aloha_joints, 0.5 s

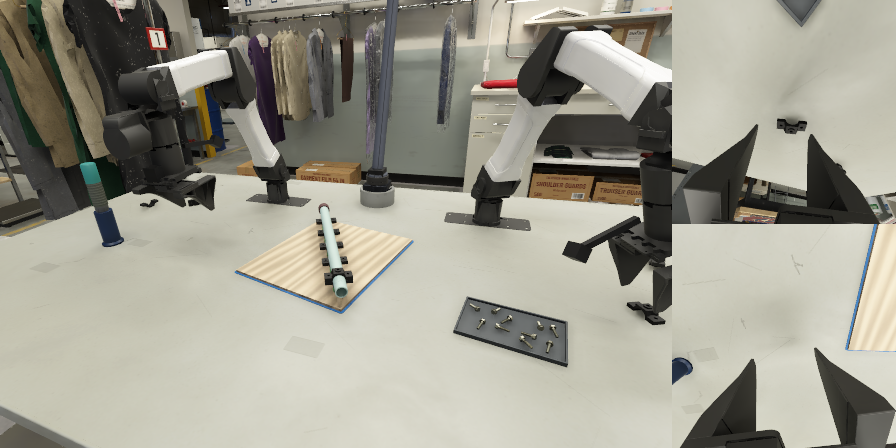R joints 1 29 70 85 90 0, 399 -296 114, -7 0 -100, -1 100 0, 75. L joints -30 27 85 65 109 79, 398 510 54, -11 31 -94, -94 -33 0, 64. Camera 971 268 381, -84 -35 -41, -37 93 -4
[-0.518, 0.478, 1.476, 1.128, 1.906, 1.378, 0.86, 0.011, 0.505, 1.229, 1.475, 1.569, -0.002, 1.00]

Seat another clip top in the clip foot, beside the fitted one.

[-0.604, 0.459, 1.553, 1.077, 1.905, 1.409, 0.86, 0.011, 0.505, 1.229, 1.475, 1.569, -0.002, 1.00]
